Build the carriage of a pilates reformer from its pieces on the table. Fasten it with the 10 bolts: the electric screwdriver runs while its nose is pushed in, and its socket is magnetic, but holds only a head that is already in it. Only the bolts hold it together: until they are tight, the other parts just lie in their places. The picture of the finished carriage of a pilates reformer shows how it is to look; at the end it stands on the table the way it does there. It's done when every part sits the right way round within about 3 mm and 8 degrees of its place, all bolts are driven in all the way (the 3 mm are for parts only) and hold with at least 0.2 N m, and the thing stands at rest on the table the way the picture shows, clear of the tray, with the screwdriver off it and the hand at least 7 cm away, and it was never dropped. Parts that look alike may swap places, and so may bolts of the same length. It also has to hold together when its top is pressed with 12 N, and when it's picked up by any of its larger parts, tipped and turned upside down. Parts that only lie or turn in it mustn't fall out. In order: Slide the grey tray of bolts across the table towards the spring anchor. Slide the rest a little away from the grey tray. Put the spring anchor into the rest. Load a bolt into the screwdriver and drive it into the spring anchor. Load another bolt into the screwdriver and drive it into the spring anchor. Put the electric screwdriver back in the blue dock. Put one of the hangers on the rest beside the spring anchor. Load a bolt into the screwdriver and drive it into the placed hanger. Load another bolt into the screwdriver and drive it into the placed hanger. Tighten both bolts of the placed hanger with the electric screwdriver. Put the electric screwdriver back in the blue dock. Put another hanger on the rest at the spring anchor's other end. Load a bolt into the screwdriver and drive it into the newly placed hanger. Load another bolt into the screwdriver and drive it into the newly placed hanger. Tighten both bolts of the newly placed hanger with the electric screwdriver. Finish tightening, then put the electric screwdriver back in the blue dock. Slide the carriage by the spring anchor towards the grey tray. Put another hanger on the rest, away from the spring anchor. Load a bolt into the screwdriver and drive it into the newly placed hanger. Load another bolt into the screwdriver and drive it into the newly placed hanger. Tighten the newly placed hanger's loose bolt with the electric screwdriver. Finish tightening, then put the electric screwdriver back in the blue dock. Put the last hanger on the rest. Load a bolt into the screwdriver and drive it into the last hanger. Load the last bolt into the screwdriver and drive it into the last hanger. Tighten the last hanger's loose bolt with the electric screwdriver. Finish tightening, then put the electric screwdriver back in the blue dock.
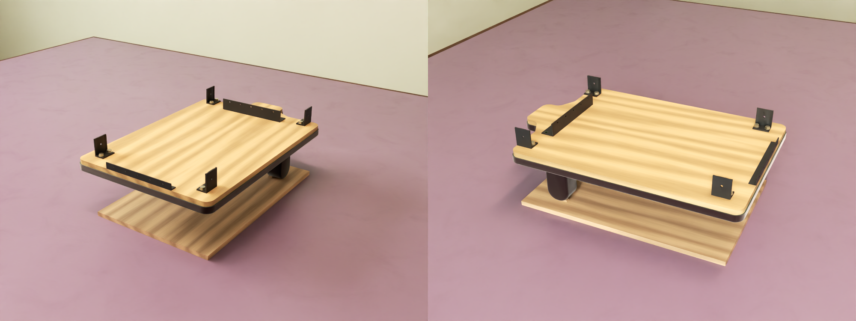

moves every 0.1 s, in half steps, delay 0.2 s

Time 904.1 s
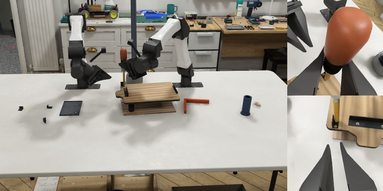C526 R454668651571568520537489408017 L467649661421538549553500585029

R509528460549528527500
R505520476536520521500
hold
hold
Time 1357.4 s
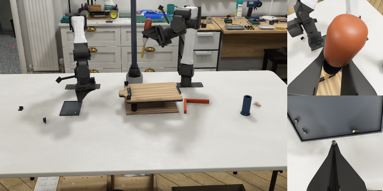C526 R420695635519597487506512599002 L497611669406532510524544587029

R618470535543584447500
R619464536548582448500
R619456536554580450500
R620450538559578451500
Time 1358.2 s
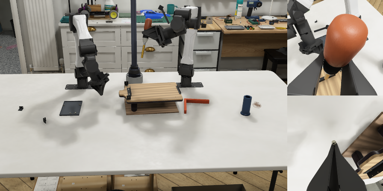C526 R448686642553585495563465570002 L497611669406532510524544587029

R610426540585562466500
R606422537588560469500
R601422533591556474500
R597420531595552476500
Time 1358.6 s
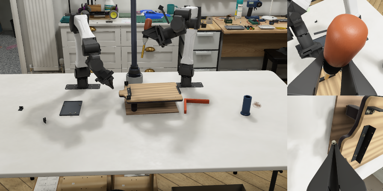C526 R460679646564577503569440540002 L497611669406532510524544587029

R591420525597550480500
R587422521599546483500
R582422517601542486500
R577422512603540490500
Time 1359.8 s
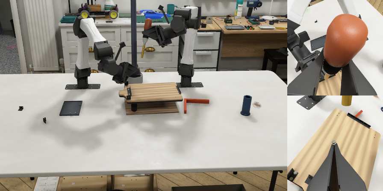C526 R490653650583541537553459426002 L497611669406532510524544587029

R518478494533504501500
hold
R511488498519500500500
hold
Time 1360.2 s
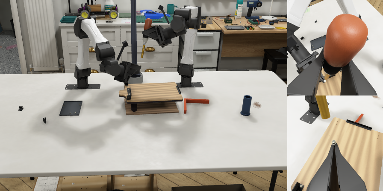C526 R492651649584536540551471419002 L497611669406532510524544587029

hold
hold
hold
hold
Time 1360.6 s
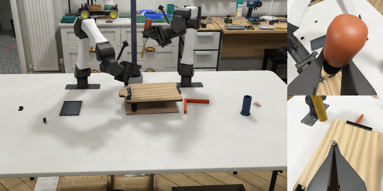C526 R492650649584535541551473418002 L497611669406532510524544587029

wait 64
R504496500503500498500 L502476511494506510500
R500496500499500498500 L499482503492504507500
L498486501491504505500
L498488501489504504500
L500490500486504504500
L500492500486504504500
L498498492490502503500
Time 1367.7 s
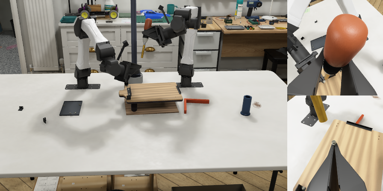C526 R492650649584535540550473418002 L496611669406532510524545586029

L494502485495502503500
L491508477501502502500
L488514472503502501500
L490514471503502501500
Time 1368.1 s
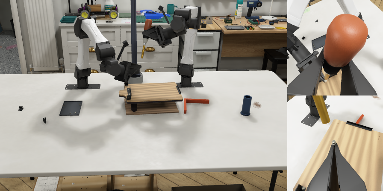C526 R492650649584535540550473418002 L496612668406533509525546585029

L491510477501502502500
L494502482
L495498487496504505500
hold
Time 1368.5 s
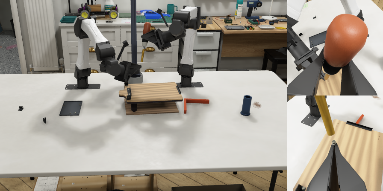C526 R492650649584535540550473418002 L495616665407534511525541588029

hold
hold
hold
hold
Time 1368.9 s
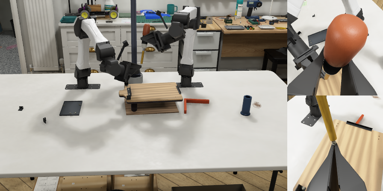C526 R492650649584535540550473418002 L495617664407535511526540588029

hold
hold
hold
hold
hold
hold
hold
hold
hold
hold
hold
hold
hold
hold
hold
hold
hold
hold
hold
hold
hold
hold
hold
hold
hold
hold
hold
hold
hold
hold
hold
hold
hold
hold
L497484499495502508500
L499476505494504510500
L501468513497506514500
L502466515
L502464515
L502464515498506515500
hold
L502462515
hold
hold
L502464515
hold
hold
hold
hold
hold
hold
hold
hold
hold
hold
hold
hold
hold
hold
hold
hold
hold
hold
hold
hold
hold
hold
hold
hold
hold
hold
hold
hold
hold
hold
hold
hold
hold
hold
hold
L502464515
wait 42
L502462515
L502462515498508515500
hold
hold
L502462515
hold
hold
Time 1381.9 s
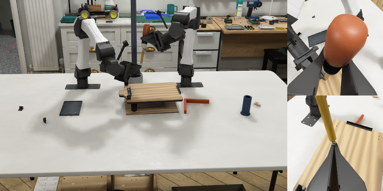C526 R492650649584535540550473418002 L495617664407534512526540588029

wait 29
L502464515497506514500
hold
hold
hold
L500468512
L497478502500504512500
R499488503500500496500 L495492491501502506500
R501470509500496488500 L493508481503500501500
R501448518502494480500 L493526469503496493500
R501424525506490471500 L492546458503492486500
R499400533507486461500 L495562452501488478500
R497380541509484453500 L497580444502486471500
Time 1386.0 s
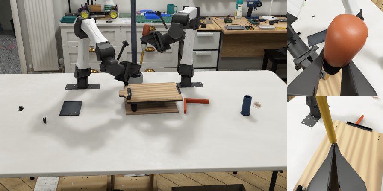C526 R492650649584535541550473418002 L494618663407534513526538589029

R494364548511480447500 L498594438501484467500
R491356552513478443500 L500600437502482464500
R489350556512476442500 L502602436501482462500
hold
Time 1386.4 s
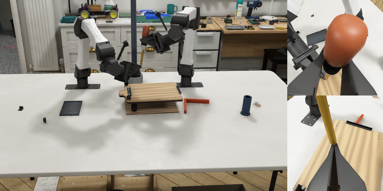C526 R493649649585534540550473418002 L494620662407536512526537589029

hold
R490350554
R492350553512478442500
hold
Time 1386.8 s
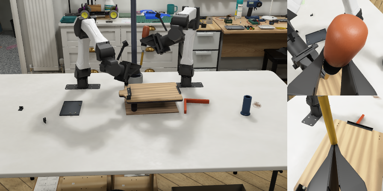C526 R492649650585534541550473418002 L494620661407536513526535590029

R494364548511480447500 L502584448495484468500
R498396536508484458500 L501550467492488479500
R501430525504490472500 L499516487490494492500
R502466511501496486500 L500486504490500503500
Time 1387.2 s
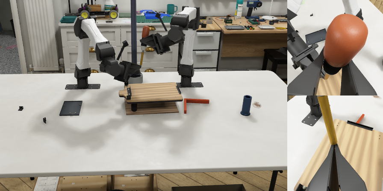C526 R492649650585534540550473418002 L494620661407536513526535590029

R501488502499498494500 L500470516490504511500
R501490502500500496500 L498472513
R501490502
L501476509
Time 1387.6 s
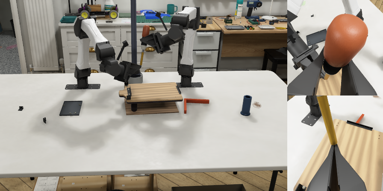C526 R492650650584535541551473418002 L494619662407535513526537589029

hold
hold
hold
hold
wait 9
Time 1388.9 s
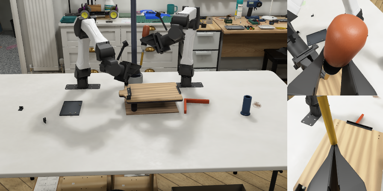C526 R492650649584535540550473418002 L494618662407534513526537589029

hold
hold
L501476509493502509500
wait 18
R500488504500498496515
R500488504500498496513
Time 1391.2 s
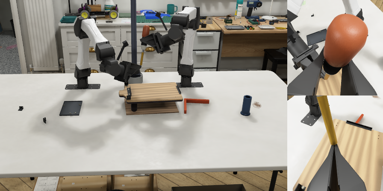C526 R492650649584535540550473418002 L494618662407535513526537589029

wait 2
R501488502
R496496493501500497500 L500472512494504510500
R488502484500502500500 L500470512495504512500
R478502478498502504500 L500468512
R468502473491502505500 L498470508497504511500
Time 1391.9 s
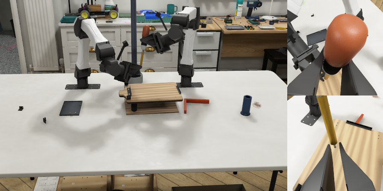C526 R492650649584536540550473418015 L494618662407535513526537589029

R454500469474502506500 L492474498500504507500
R446510472456500508500 L482478481505502504500
R442548469437498516500 L469482456511502503500
R442580465422496521504 L456490426516502500500
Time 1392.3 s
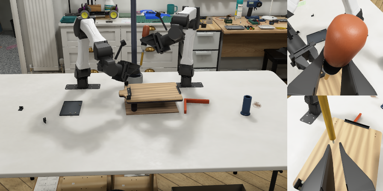C526 R489649646585537538549470418015 L494618662407535513526537589029

R438598455408494529500 L445500400521502499500
R438606446400494531500 L438512383524500497500
R434602432394494537500 L434526381526500496500
R430592418392496538500 L434538388527500495500
